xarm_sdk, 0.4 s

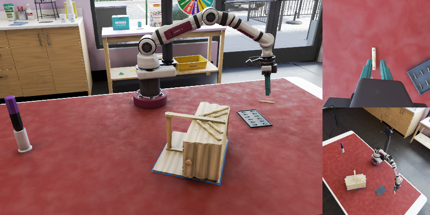R 144 554 59, 10 14 -99, 79 -62 -1, 19. Camera 1202 -152 570, -88 15 -45, 18 98 -2
arm.set_servo_cartesian([143.7, 553.5, 59.0, -179.5, -9.7, 51.7])
arm.set_gripper_position(203)

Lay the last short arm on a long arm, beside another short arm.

arm.set_servo_cartesian([141.0, 558.6, 28.5, -180.0, -9.9, 57.3])
